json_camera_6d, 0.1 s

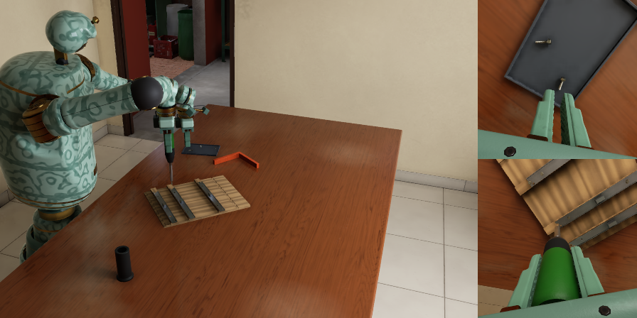R -241 -43 1752, 1 89 45, 10 45 -89, 34. L -215 -67 2123, -1 89 45, 20 44 -87, 10. Base. Camera 937, 1 -89 -45
{"right": {"position": [-0.241, -0.043, 1.752], "rotation": [0.995, -0.051, 0.086, 0.100, 0.450, -0.887], "gripper": 0.034}, "left": {"position": [-0.215, -0.067, 2.123], "rotation": [0.980, -0.085, 0.180, 0.199, 0.444, -0.874], "gripper": 0.010}, "base": [0.000, 0.000, 0.000]}

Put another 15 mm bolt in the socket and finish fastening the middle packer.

{"right": {"position": [-0.241, -0.043, 1.752], "rotation": [0.995, -0.051, 0.086, 0.099, 0.450, -0.888], "gripper": 0.000}, "left": {"position": [-0.215, -0.065, 2.124], "rotation": [0.982, -0.080, 0.173, 0.191, 0.445, -0.875], "gripper": 0.010}, "base": [0.000, 0.000, 0.000]}
